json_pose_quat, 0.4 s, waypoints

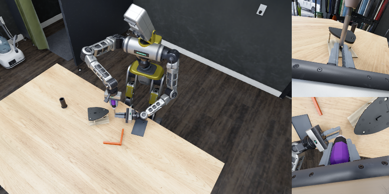R 469 -63 972, 0 1 -100, 18 -98 0, 32. L 465 -54 836, 34 -94 0, -94 -34 -1, 10. Base. Camera 1326 431 2222, -62 -19 -76, -35 94 5
{"right": {"position": [0.469, -0.063, 0.972], "rotation": [0.003, -0.996, -0.090, -0.002], "gripper": 0.032}, "left": {"position": [0.465, -0.054, 0.836], "rotation": [0.404, 0.577, -0.407, 0.581], "gripper": 0.010}, "base": [0.000, 0.000, 0.000]}

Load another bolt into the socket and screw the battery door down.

{"right": {"position": [0.476, -0.081, 1.007], "rotation": [0.004, -0.996, -0.090, -0.002], "gripper": 0.000}, "left": {"position": [0.460, -0.042, 0.837], "rotation": [0.402, 0.580, -0.410, 0.577], "gripper": 0.009}}
